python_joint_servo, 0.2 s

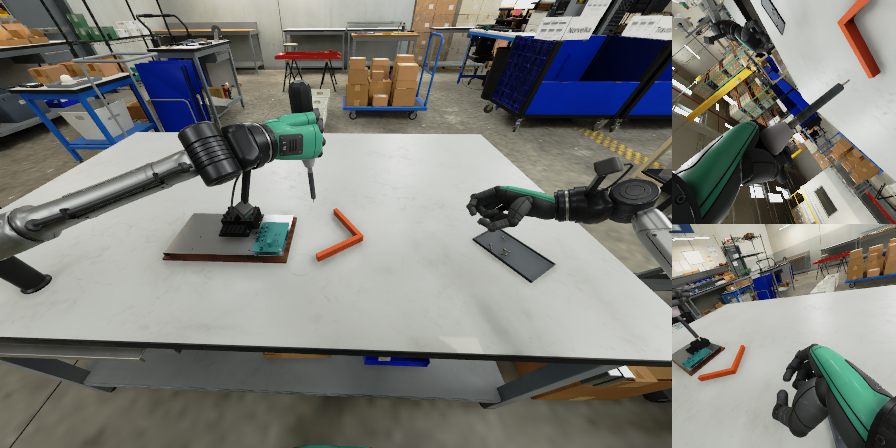R joints 38 51 -7 84 104 -71 4, 573 -288 98, -16 78 -61, 98 21 1, 5, tips 17 32 107, 18 61 108, 6 43 74, -10 40 66, -22 39 59. L joints 88 52 -70 114 29 -31 -39, 662 76 254, 99 4 -10, -3 99 12, 0, tips 16 -63 116, 22 -47 118, 4 -31 116, -10 -37 73, -23 -36 71. Torso joints 151. Base. Head 2 29. Camera 200 2 434, 73 2 -69, 3 -100 -1
right.servo_j([0.663, 0.894, -0.120, 1.472, 1.809, -1.242, 0.074])
right.gripper.move(0.005)
right.move_thumb(0.017, 0.032, 0.107)
right.move_index(0.018, 0.061, 0.108)
right.move_middle(0.006, 0.043, 0.074)
right.move_ring(-0.010, 0.040, 0.066)
right.move_little(-0.022, 0.039, 0.059)
left.servo_j([1.529, 0.909, -1.230, 1.988, 0.509, -0.534, -0.672])
left.gripper.move(0.000)
left.move_thumb(0.016, -0.063, 0.116)
left.move_index(0.022, -0.047, 0.118)
left.move_middle(0.004, -0.031, 0.116)
left.move_ring(-0.010, -0.037, 0.073)
left.move_little(-0.023, -0.036, 0.071)
torso.move(0.151)
base.move(0.000, 0.000, 0.000)
head.move(0.027, 0.505)

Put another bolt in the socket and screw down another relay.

right.servo_j([0.632, 0.971, -0.117, 1.540, 1.720, -1.204, 0.087])
right.move_ring(-0.010, 0.041, 0.066)
right.move_little(-0.021, 0.039, 0.059)
left.servo_j([1.500, 0.993, -1.199, 1.998, 0.488, -0.572, -0.640])
left.gripper.move(0.001)
left.move_thumb(0.024, -0.073, 0.110)
left.move_index(0.019, -0.036, 0.112)
left.move_middle(0.004, -0.032, 0.117)
left.move_ring(-0.010, -0.040, 0.066)
left.move_little(-0.021, -0.039, 0.059)
